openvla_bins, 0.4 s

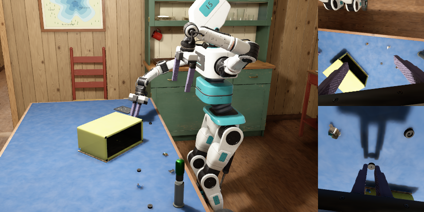R -172 90 2138, -25 97 -4, 82 19 -53, 20. L 105 -106 1554, -14 90 42, 39 44 -81, 128. Base. Camera 829, 1 -95 -33

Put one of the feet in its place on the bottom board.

128 128 128 128 128 128 28 139 162 140 156 115 136 255 128 128 128
